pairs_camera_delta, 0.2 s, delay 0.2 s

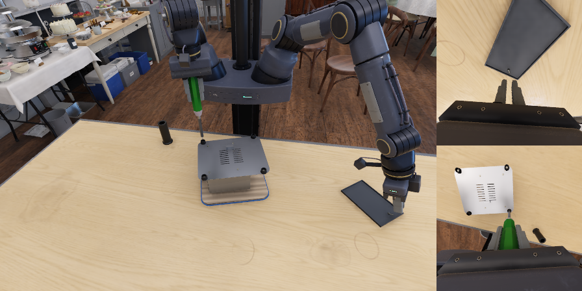R -69 -151 692, 8 75 66, -99 13 -2, 27. L 523 175 653, 36 84 42, 64 -54 54, 10. Camera 657, -8 -75 -66

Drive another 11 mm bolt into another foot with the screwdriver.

R: position x=+0 y=-1 z=-1 rotation rx=+0.0 ry=+0.1 rz=+0.1 grip=-27 | L: position x=+0 y=+2 z=+2 rotation rx=+0.0 ry=+0.3 rz=-0.3
